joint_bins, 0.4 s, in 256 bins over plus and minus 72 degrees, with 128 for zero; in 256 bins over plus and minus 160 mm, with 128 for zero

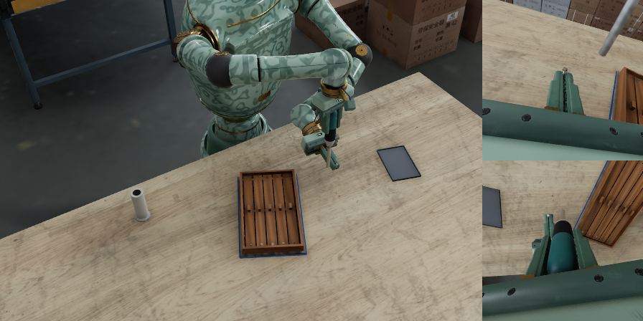R joints 124 26 -105 76 -105 111 19, 578 -157 290, 0 0 -100, -13 -99 0, 31. L joints 75 4 -106 92 7 -86 -51, 562 -106 89, 91 -33 -24, -33 -94 3, 2. Torso joints 255. Base. Camera 1344 -1165 1374, -54 47 -69, 69 72 -5

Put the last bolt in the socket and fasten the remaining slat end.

129 121 130 126 129 129 133 0 125 125 126 123 121 126 131 7 128 128 128 128
